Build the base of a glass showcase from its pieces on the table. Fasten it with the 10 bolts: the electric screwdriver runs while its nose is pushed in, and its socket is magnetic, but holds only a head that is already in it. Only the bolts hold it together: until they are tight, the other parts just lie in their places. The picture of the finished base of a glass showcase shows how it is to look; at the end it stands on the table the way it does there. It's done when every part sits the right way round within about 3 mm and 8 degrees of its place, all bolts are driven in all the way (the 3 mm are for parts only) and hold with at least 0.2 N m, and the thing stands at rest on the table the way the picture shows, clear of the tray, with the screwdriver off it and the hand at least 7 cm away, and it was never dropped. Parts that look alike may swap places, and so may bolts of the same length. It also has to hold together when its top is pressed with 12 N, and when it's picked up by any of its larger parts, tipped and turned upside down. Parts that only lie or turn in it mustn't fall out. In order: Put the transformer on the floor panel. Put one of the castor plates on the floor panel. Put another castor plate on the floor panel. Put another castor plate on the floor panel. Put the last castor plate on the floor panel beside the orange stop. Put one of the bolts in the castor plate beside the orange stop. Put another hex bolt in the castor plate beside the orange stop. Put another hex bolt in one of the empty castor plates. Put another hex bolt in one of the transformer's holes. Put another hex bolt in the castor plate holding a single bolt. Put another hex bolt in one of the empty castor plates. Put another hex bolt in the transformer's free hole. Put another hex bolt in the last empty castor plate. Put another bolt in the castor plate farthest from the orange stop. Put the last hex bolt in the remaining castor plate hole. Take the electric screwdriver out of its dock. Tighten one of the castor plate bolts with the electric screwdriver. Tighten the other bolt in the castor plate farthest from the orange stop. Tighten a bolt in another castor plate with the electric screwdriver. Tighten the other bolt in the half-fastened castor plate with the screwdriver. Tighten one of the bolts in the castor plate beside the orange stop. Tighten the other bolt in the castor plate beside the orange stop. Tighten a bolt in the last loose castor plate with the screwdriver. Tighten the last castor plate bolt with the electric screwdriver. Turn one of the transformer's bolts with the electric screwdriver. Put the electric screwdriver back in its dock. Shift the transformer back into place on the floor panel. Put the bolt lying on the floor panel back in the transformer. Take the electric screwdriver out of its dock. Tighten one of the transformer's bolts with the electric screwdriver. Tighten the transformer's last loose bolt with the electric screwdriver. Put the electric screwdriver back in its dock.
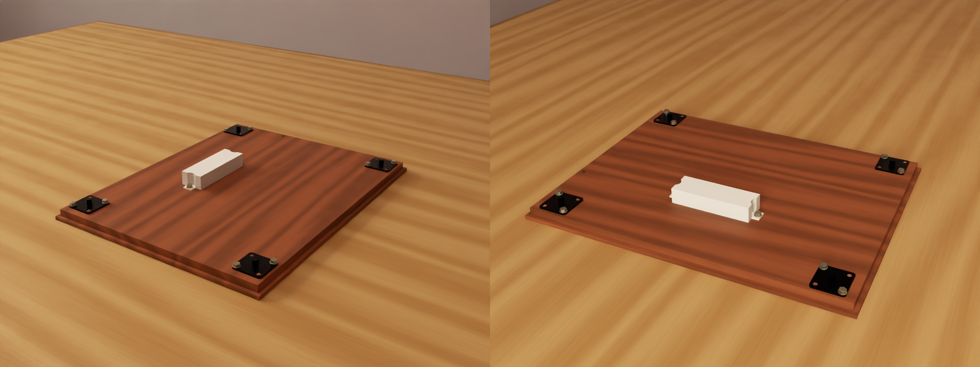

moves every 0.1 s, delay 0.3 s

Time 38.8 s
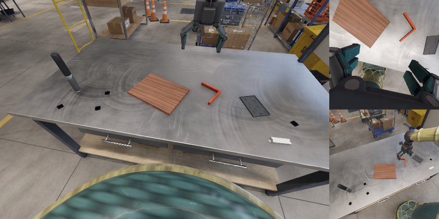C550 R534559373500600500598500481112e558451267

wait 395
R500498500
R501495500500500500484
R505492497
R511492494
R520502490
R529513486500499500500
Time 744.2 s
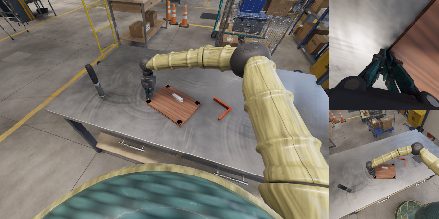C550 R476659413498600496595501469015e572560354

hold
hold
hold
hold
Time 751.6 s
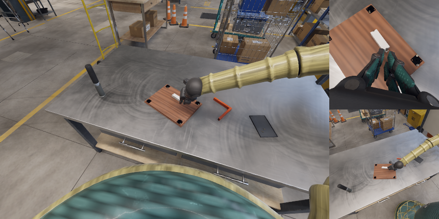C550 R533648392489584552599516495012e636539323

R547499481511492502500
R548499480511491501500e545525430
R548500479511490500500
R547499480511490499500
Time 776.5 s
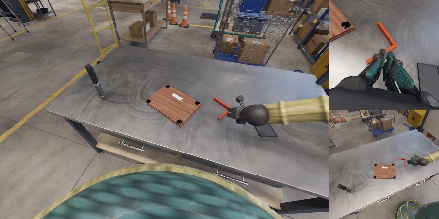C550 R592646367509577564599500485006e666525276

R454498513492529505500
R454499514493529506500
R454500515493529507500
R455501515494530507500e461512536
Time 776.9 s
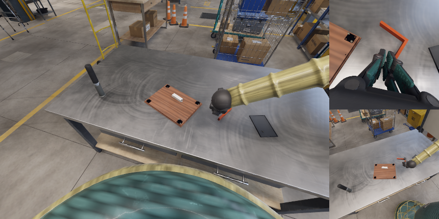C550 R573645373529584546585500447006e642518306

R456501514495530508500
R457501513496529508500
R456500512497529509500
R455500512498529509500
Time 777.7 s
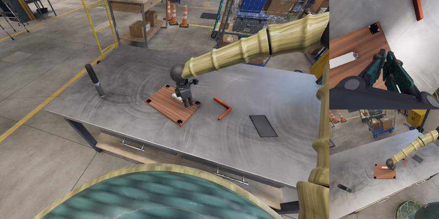C550 R534646384530595503511499401006e609527335

R455501510504530509500
R454501509504529509500
R453501509505529509500
R452502509507529508500
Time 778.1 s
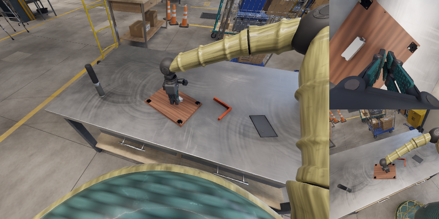C550 R514646388516598494467500406006e600533341

R452504508507528507500
R455508508507527506500
R463513507506522505500
R474516506505516503500
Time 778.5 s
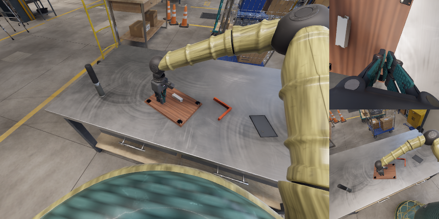C550 R493647392503600497429500429006e589535345

R485514503504510502500
R494509502503505501500
R498504501
hold
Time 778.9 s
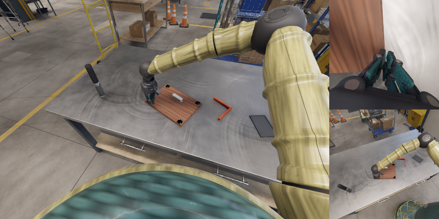C550 R479653395498600504412500453006e577536348

hold
hold
hold
hold
hold
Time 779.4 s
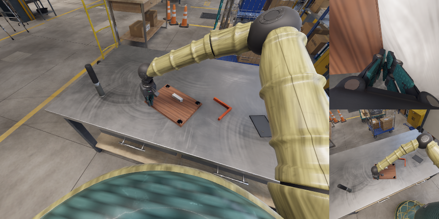C550 R477654395497600506411500455006e574537349

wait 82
R500500500
R500501501
R500503501
R500505500
R500506500
R499505500
R500505500
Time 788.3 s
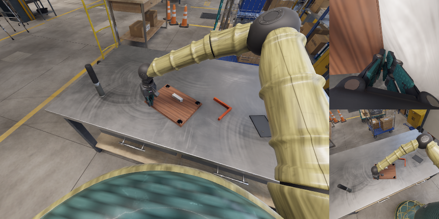C550 R477655395497600506411500455006e574537349

R500504500
R500503500
hold
hold
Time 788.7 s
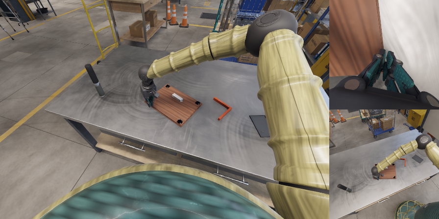C550 R477658396497600506411500455006e574539350

R500500499
hold
R500500500
hold
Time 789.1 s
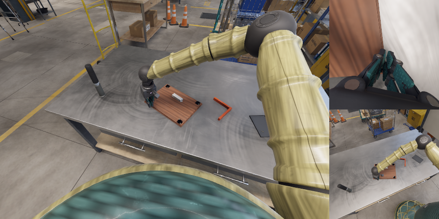C550 R477658396497600506411500455006e574539350

hold
hold
hold
hold
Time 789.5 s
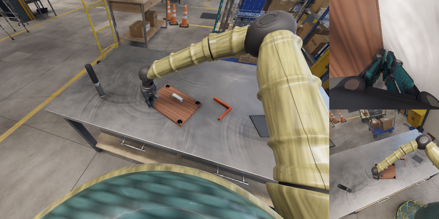C550 R477658396497600506411500455006e574539350

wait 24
R500500500500500500514
R500500500500500500507
hold
hold
hold
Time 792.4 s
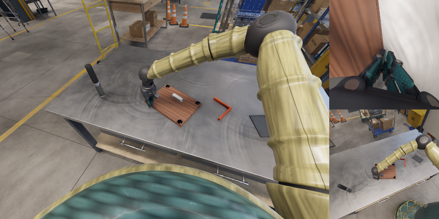C550 R477658396497600506411500455011e574539350

hold
hold
hold
hold
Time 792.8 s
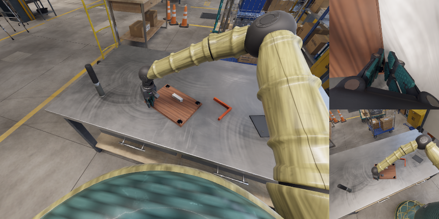C550 R477658396497600506411500455013e574539350

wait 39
R500499500
R499497499
R501492499
R505486498501498499500
R512484496503495497503
R521486492506490495503
R532490490508486493503
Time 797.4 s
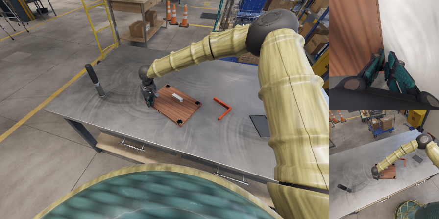C550 R478656395497600506411500455013e574538349

R543495487510482491496
R550499485511479490500
R552500484512477489500
R553500484512476488500
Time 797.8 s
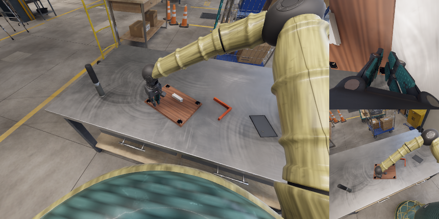C550 R489651392504599516420513441012e579529345

R552499485511477488500e524478482
R552499486511477489500
R554500486511477488500
R554500485510477488500
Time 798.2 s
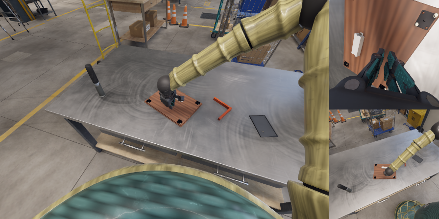C550 R512651385510593536448536422012e588516338

R551500487510477488500
R551500488510477488500
R551499486510477488500
R551497485511477488500
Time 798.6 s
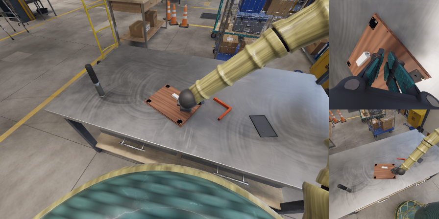C550 R535651379509584554485555418012e602510329

R549497485511478488500
R549499485511478487500
R550498485511479487500
R551497485512479487500
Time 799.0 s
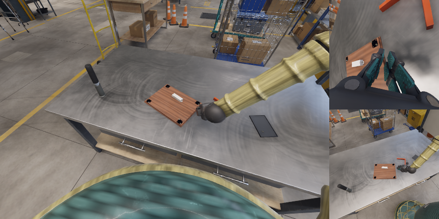C550 R557650373501573568523566429012e621509318

R550497485512479486500
R549497486512480486500
R549497486512481485500
R548497485511481484500
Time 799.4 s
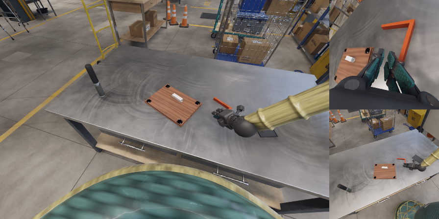C550 R579649366490561578556569454012e643512301

R548498484511481483500
R547498484511481482500
R546497484510482481500
R545497484509482480500
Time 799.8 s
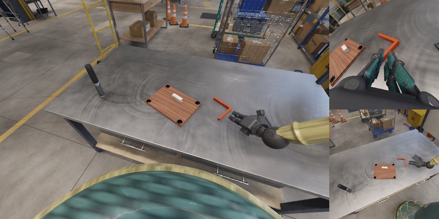C550 R600648360478551583580558485012e661516277

R543498483508482479500
R542500482507482480500
R540505484505483481500
R535510488504486483500
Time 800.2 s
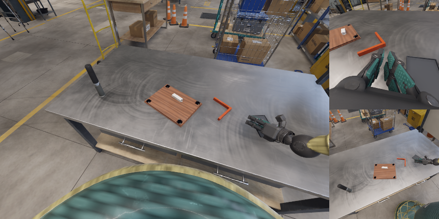C550 R620648352469546583593533517012e671518253

R526513491503489487500
R518513493502493492500
R509509497501497496500
R503504499500499498500
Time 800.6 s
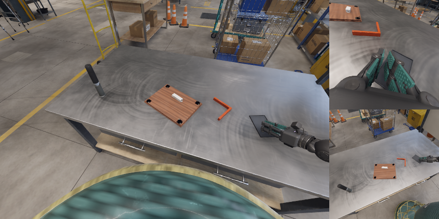C550 R637651346462549579591506540012e671515246

R500501500
hold
hold
hold
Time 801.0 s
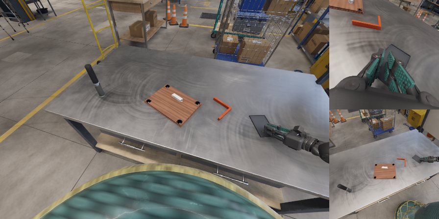C550 R641654344461550577589500545012e671516248

hold
hold
hold
hold
hold
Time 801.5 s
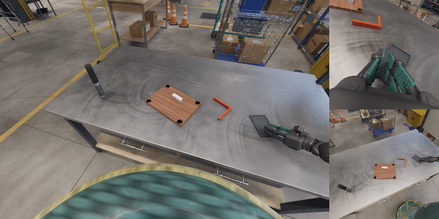C550 R641654344461550577589500545012e671516248

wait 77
R499499501
R499500502
R498502502
R497504503
R497505503
R497505503500499500500e504509499
R498505502
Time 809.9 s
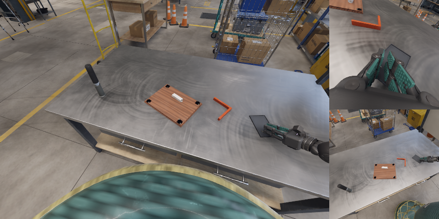C550 R641655345461550577589500545012e671517249

R499505501
hold
hold
hold
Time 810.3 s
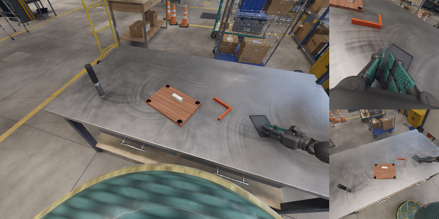C550 R639657346461550577589500546012e673520249

R499500500
hold
hold
hold
hold
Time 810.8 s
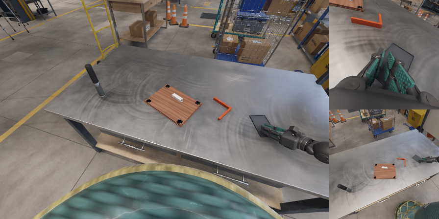C550 R639658346461550577589500546012e673521249

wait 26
R500500500500500500488
hold
hold
hold
hold
hold
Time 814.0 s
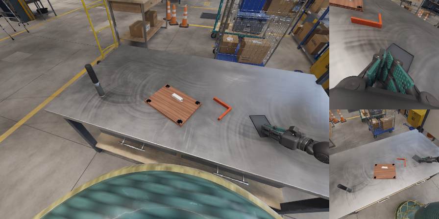C550 R640658346460550577589500546006e673521249

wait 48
R499498500
R499495500
R499489500
R498482501
R494478504500501500500
R489479507500502501500
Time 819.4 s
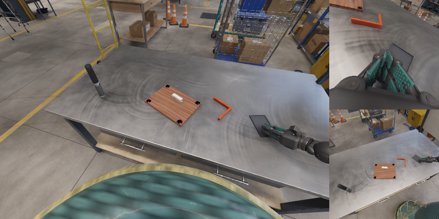C550 R639657346461550577589500545006e673520249

R481485513499504502500e498495497
R473491519498505502500
R464495525496505500500
R457496530493503498500
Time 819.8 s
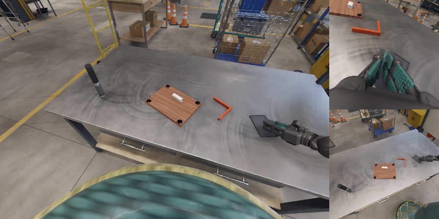C550 R637648349462550578590501543006e669513249

R455497533492500495500
R455497535492496494500
R456499534492494494500
R457500533492493494500
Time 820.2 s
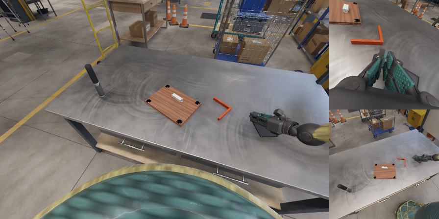C550 R620646360467556576592504538006e665511257

R457501532492493493500
R456500532493492493500
R455499532493492493500
R456498533493493493500
